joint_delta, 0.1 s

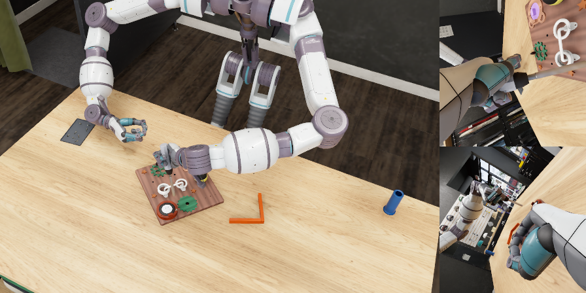R joints 43 65 -62 95 -8 58 148, 480 -212 885, -50 86 7, 86 50 -8, 0, tips 25 50 133, 28 65 135, 9 55 84. L joints 88 37 -82 91 -52 54 25, 699 -67 962, 41 -78 -47, 91 36 21, 0, tips 82 -119 97, 31 -41 81, 7 -45 73. Torso joints 502. Base. Camera 1550 543 2149, -64 -26 -72, -43 90 5

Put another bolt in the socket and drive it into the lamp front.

Rt500502499i500499499m500499501 L506500508543514481545500t502501501i500497497m500496496 B500500500
